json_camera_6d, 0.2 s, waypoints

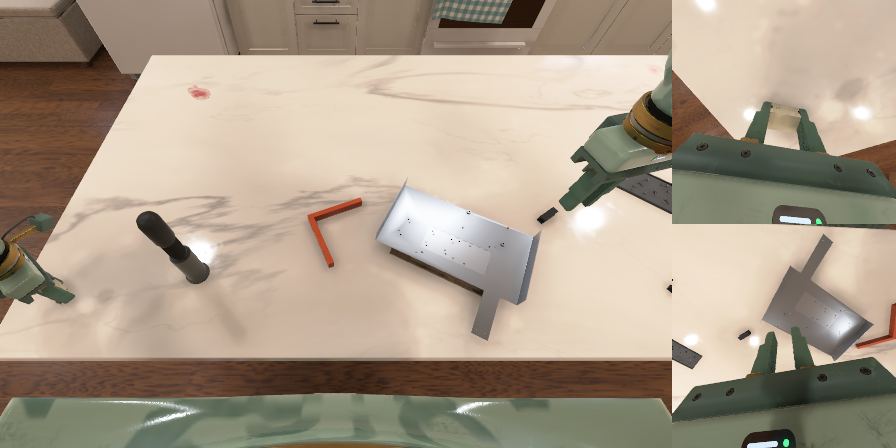R 350 -36 445, -1 53 85, -97 21 -15, 21. L -548 131 613, 0 53 85, 79 52 -33, 36. Base. Head 0 58. Camera 602, 0 -53 -85
{"right": {"position": [0.350, -0.036, 0.445], "rotation": [0.259, 0.820, -0.510, -0.966, 0.214, -0.147], "gripper": 0.021}, "left": {"position": [-0.548, 0.131, 0.613], "rotation": [0.616, -0.670, 0.413, 0.787, 0.523, -0.326], "gripper": 0.036}, "base": [0.000, 0.000, 0.000], "head": [0.001, 1.011]}

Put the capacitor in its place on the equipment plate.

{"right": {"position": [0.350, -0.036, 0.445], "rotation": [0.257, 0.820, -0.512, -0.966, 0.214, -0.142], "gripper": 0.021}, "left": {"position": [-0.548, 0.128, 0.608], "rotation": [0.616, -0.668, 0.417, 0.787, 0.521, -0.330], "gripper": 0.026}, "base": [0.000, 0.001, 0.000], "head": [0.001, 1.011]}
